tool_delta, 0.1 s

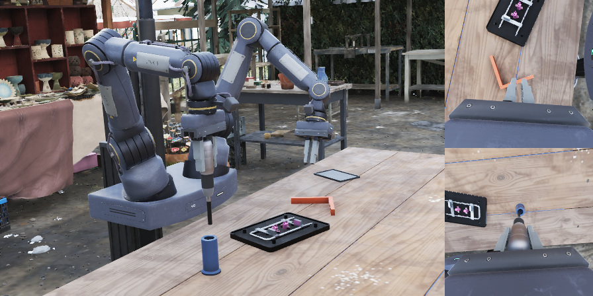R -55 317 1312, 0 100 -1, -58 -1 -81, 35. L 253 439 1795, -22 90 -37, -86 0 51, 10. Base. Camera 583, -1 21 98, 100 6 0

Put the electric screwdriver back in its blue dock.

R499507499500500500465 L500500500 B500500500
